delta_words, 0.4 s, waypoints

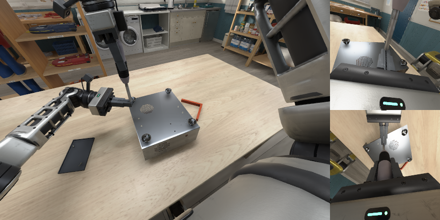R -124 147 338, 12 99 2, -21 0 98, 31. L -137 301 337, 99 11 -2, -2 -1 -100, 1. Base. Head -27 45. Camera 500, 0 71 71, 100 0 0

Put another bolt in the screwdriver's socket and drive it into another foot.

R up 2 tipaway 1 close 30 L left 1 tipaway 0 open 11 B500500500
